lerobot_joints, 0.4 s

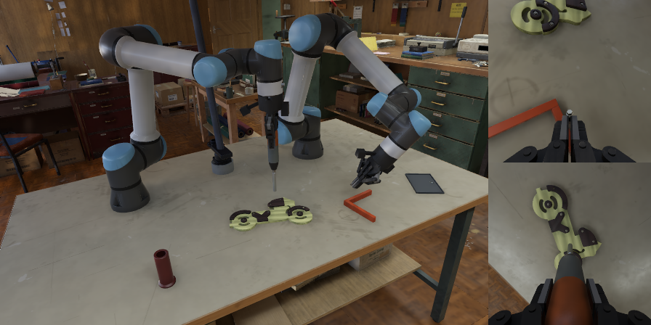R joints 38 10 89 99 90 -16, 425 29 1045, 1 1 -100, -80 60 0, 35. L joints -15 17 111 98 69 51, 511 318 845, -36 -46 -81, -91 35 20, 2. Camera 1285 -443 1445, -83 35 -44, 42 90 -7
{"right_j1.pos": 37.6, "right_j2.pos": 9.9, "right_j3.pos": 88.6, "right_j4.pos": 99.1, "right_j5.pos": 90.2, "right_j6.pos": -15.6, "right_grip.pos": 41, "left_j1.pos": -15.4, "left_j2.pos": 16.9, "left_j3.pos": 110.8, "left_j4.pos": 97.7, "left_j5.pos": 69.3, "left_j6.pos": 51.4, "left_grip.pos": 2}

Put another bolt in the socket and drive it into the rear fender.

{"right_j1.pos": 37.5, "right_j2.pos": 9.9, "right_j3.pos": 88.5, "right_j4.pos": 99.0, "right_j5.pos": 90.2, "right_j6.pos": -15.6, "right_grip.pos": 1, "left_j1.pos": -8.0, "left_j2.pos": 24.1, "left_j3.pos": 105.6, "left_j4.pos": 87.4, "left_j5.pos": 59.8, "left_j6.pos": 40.4, "left_grip.pos": 0}
